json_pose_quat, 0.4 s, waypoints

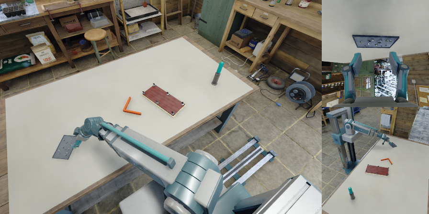R 602 326 85, 34 60 -72, -87 50 0, 60. Base. Camera 18 130 902, 51 -33 -79, -54 -84 0
{"arm": {"position": [0.602, 0.326, 0.085], "rotation": [0.322, -0.467, 0.802, 0.185], "gripper": 0.060}, "base": [0.000, 0.000, 0.000]}

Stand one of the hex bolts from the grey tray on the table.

{"arm": {"position": [0.647, 0.369, 0.060], "rotation": [0.371, -0.553, 0.667, 0.333]}}
